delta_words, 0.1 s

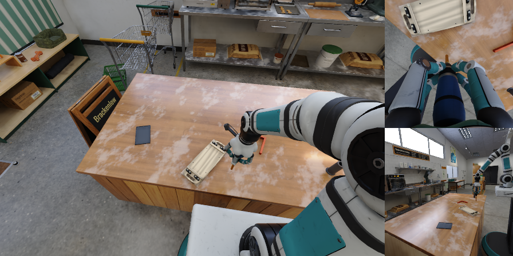R 201 660 363, 0 100 5, 96 2 -29, 28, tips 0 -25 146, 20 -6 146, 11 16 147, -13 17 147, -24 -7 146. Base. Camera 900, 0 78 62, 100 0 0

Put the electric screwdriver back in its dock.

R right 53 up 1 away 3 cw 5 tipright 1 close 15t503531479i459512464m478470473r523464465l541508469 B500500500
